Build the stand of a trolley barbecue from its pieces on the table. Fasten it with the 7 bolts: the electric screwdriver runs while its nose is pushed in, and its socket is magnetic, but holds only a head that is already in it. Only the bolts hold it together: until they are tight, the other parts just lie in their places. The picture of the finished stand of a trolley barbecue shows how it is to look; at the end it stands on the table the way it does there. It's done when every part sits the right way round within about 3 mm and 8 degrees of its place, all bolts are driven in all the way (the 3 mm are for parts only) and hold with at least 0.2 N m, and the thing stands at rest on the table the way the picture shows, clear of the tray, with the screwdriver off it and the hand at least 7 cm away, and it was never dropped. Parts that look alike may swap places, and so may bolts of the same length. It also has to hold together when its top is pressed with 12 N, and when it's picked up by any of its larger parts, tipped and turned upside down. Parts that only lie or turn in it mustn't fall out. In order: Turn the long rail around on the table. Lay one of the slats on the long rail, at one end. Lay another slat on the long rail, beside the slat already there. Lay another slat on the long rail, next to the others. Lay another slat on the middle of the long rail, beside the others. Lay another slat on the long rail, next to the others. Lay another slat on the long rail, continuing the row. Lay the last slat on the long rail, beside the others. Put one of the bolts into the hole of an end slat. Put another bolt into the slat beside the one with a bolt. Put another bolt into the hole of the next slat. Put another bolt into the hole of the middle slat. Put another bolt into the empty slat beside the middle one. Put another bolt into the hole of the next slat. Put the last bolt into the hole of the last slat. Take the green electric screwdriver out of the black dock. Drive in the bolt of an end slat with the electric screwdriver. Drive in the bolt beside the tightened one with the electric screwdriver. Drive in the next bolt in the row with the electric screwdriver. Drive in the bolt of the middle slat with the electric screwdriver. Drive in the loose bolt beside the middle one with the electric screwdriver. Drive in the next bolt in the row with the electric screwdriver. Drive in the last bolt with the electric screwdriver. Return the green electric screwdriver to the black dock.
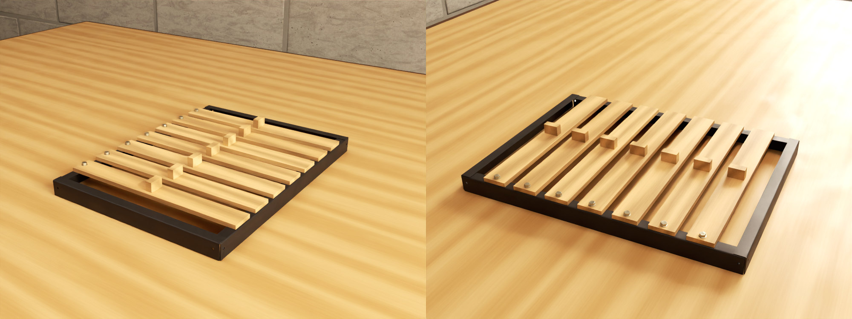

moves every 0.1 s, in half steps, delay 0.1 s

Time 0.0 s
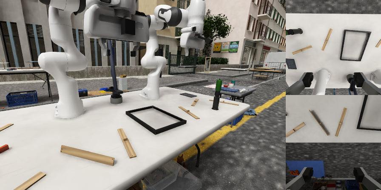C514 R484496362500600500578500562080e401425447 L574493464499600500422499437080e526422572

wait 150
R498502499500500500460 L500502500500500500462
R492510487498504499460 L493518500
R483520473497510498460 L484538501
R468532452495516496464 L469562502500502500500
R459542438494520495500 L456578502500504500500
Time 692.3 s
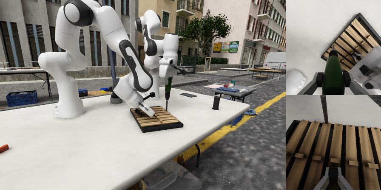C514 R515579450566569529541499409000e435446431 L543535467500600501445501416038e511424565

hold
hold
hold
L499510502
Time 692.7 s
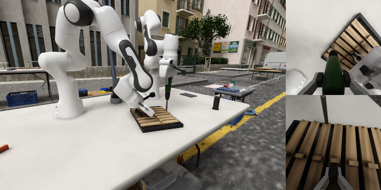C514 R515579450566569529541499409000e435446431 L543535467500600500445501416038e511424565

hold
L500510503
hold
hold
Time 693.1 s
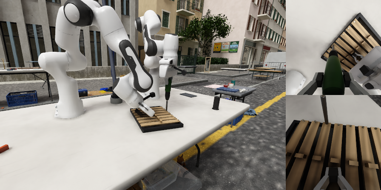C514 R515579450566569529541499409000e435446431 L543535468500600500445500416038e511424565

hold
hold
L502510501
hold
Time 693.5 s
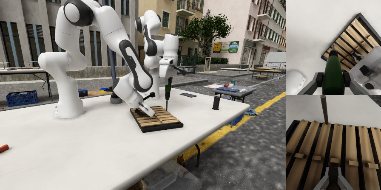C514 R515579450566569529541499409000e435446431 L543535468500600500445500416038e511424564

hold
hold
L500510503
hold
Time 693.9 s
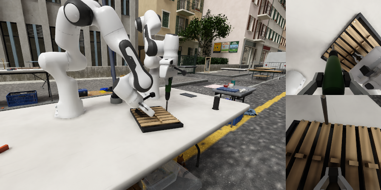C514 R515579450566569529541499409000e435446431 L543536468500600500445500416038e511424564

hold
hold
hold
hold
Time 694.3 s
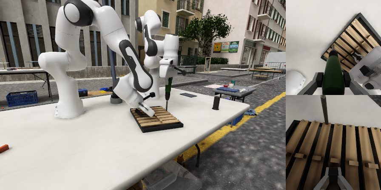C514 R515579450566569529541499409000e435446431 L543536468500600500445500416038e511424564

hold
hold
hold
hold
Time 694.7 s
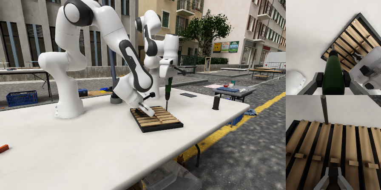C514 R515579450566569529541499409000e435446431 L543536468500600500445500416038e511424564

hold
hold
hold
hold
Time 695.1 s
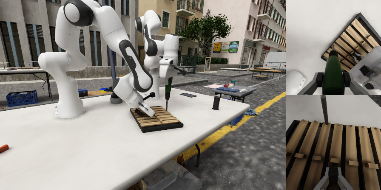C514 R515579450566569529541499409000e435446431 L543536468500600500445500416038e511424564

hold
hold
hold
hold
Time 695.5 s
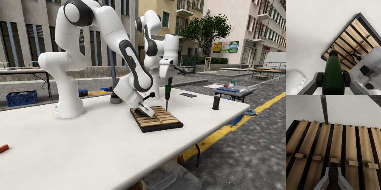C514 R515579450566569529541499409000e435446431 L543536468500600500445500416038e511424564

hold
hold
hold
hold
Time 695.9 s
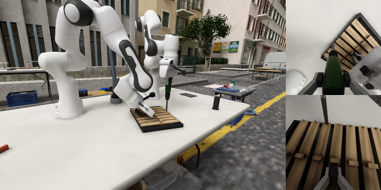C514 R515579450566569529541499409000e435446431 L543536468500600500445500416038e511424564

hold
hold
hold
hold
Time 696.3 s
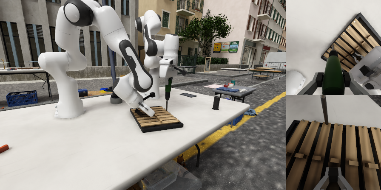C514 R515579450566569529541499409000e435446431 L543536468500600500445500416038e511424564

hold
hold
hold
hold
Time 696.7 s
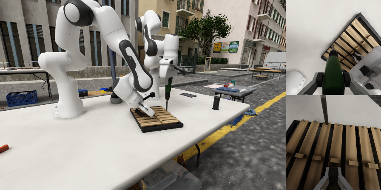C514 R515579450566569529541499409000e435446431 L543536468500600500445500416038e511424564

hold
hold
hold
hold
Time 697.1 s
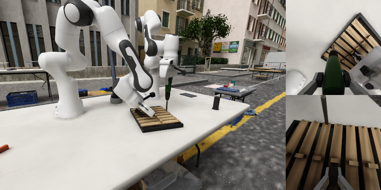C514 R515579450566569529541499409000e435446431 L543536468500600500445500416038e511424564

hold
hold
hold
hold
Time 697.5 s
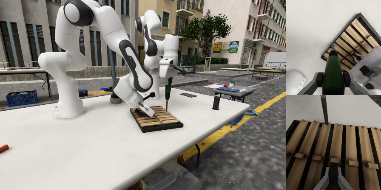C514 R515579450566569529541499409000e435446431 L543536468500600500445500416038e511424564

hold
hold
hold
hold
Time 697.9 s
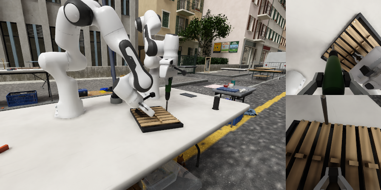C514 R515579450566569529541499409000e435446431 L543536468500600500445500416038e511424564

hold
hold
hold
hold
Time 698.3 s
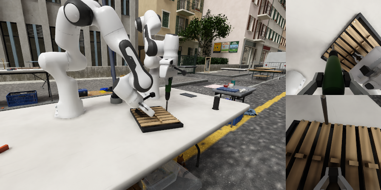C514 R515579450566569529541499409000e435446431 L543536468500600500445500416038e511424564

hold
hold
hold
hold
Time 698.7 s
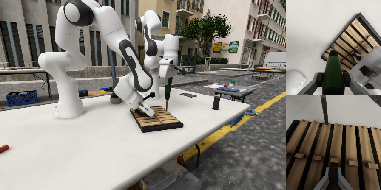C514 R515579450566569529541499409000e435446431 L543536468500600500445500416038e511424564

hold
hold
hold
hold
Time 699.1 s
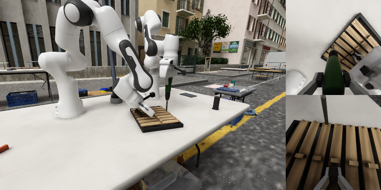C514 R515579450566569529541499409000e435446431 L543536468500600500445500416038e511424564

hold
hold
hold
hold
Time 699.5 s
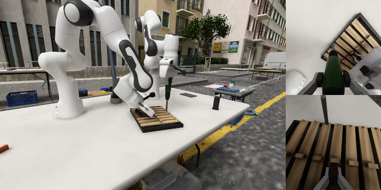C514 R515579450566569529541499409000e435446431 L543536468500600500445500416038e511424564

hold
hold
hold
hold
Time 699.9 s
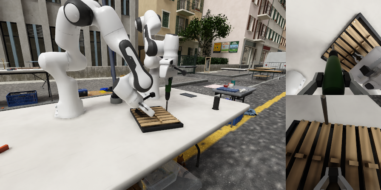C514 R515579450566569529541499409000e435446431 L543536468500600500445500416038e511424564

hold
hold
hold
hold
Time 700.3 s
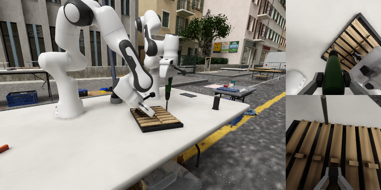C514 R515579450566569529541499409000e435446431 L543536468500600500445500416038e511424564

hold
hold
hold
hold
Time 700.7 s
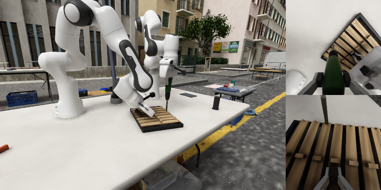C514 R515579450566569529541499409000e435446431 L543536468500600500445500416038e511424564

hold
hold
hold
hold
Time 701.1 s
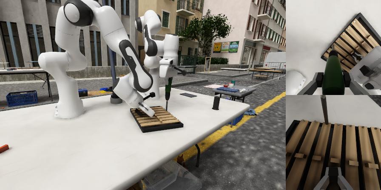C514 R515579450566569529541499409000e435446431 L543536468500600500445500416038e511424564

hold
L500506503
L500492503
L500476507
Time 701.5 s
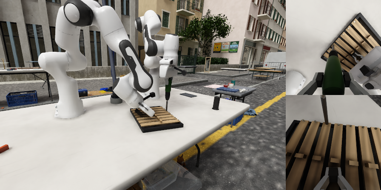C514 R515579450566569529541499409000e435446431 L543535468500600500445500417038e510424565

L494468525
L490466540
L488480543
L488496536
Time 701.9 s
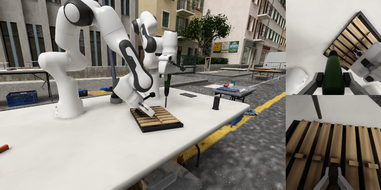C514 R515579450566569529541499409000e435446431 L541529474500600499445499417038e501426574

L492502521
hold
L500498500
hold
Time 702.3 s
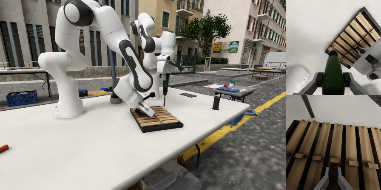C514 R515579450566569529541499409000e435446431 L540530477500600500445500416038e500427577

hold
hold
hold
hold
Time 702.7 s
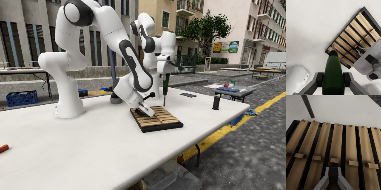C514 R515579450566569529541499409000e435446431 L540530477500600500445500416038e500427577

hold
hold
hold
hold
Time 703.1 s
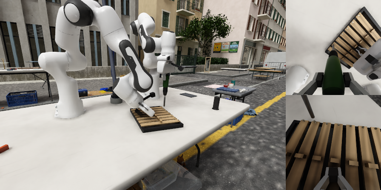C514 R515579450566569529541499409000e435446431 L540530477500600500445500416038e500427577

hold
hold
hold
hold
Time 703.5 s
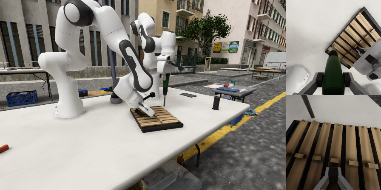C514 R515579450566569529541499409000e435446431 L540530477500600500445500416038e500427577

hold
hold
hold
hold
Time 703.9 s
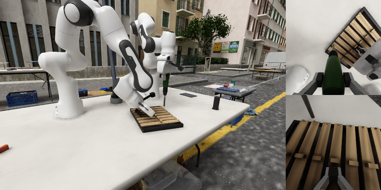C514 R515579450566569529541499409000e435446431 L540530477500600500445500416038e500427577

hold
hold
hold
hold
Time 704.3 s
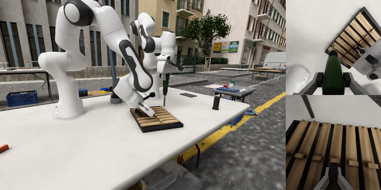C514 R515579450566569529541499409000e435446431 L540530477500600500445500416038e500427577

hold
hold
hold
hold
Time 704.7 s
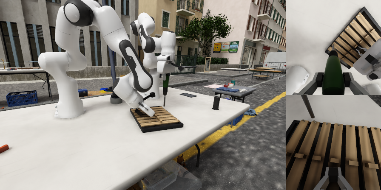C514 R515579450566569529541499409000e435446431 L540530477500600500445500416038e500427577

hold
hold
hold
hold
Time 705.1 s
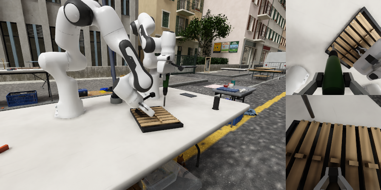C514 R515579450566569529541499409000e435446431 L540530477500600500445500416038e500427577

hold
hold
hold
hold
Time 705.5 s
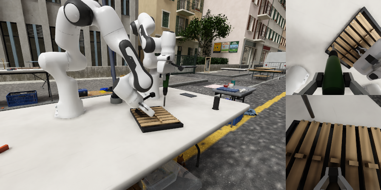C514 R515579450566569529541499409000e435446431 L540530477500600500445500416038e500427577

hold
hold
hold
hold
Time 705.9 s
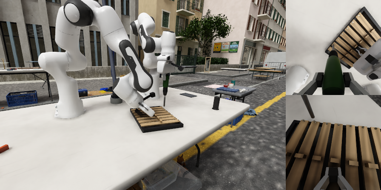C514 R515579450566569529541499409000e435446431 L540530477500600500445500416038e500427577

hold
hold
hold
L500506497
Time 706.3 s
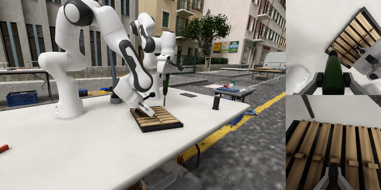C514 R515579450566569529541499409000e435446431 L540530477500600500445500416038e500427577

L500516497e502498487
L501516498
L501508498
L500502500
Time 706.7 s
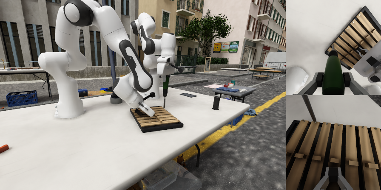C514 R515579450566569529541499409000e435446431 L540533477500600500445500417038e500426574

L499502502
L499504502
L499506502
L499508502
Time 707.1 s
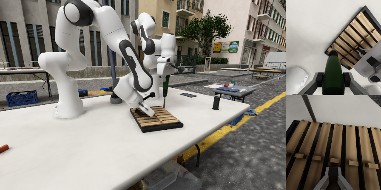C514 R515579450566569529541499409000e435446431 L540533477500600500445500416038e501426574

L499508502
L499510502
L500510500
hold
